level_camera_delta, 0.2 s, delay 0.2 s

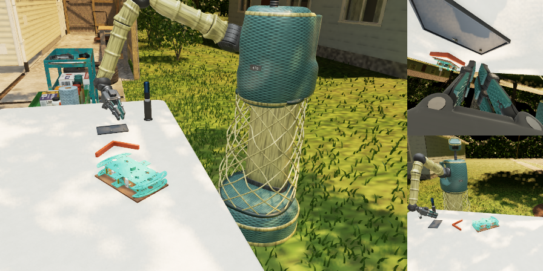R -399 524 1444, 54 50 -68, 78 0 62, 11. Base. Camera 599, 1 40 92, 100 -3 0

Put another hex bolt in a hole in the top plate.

R515528483
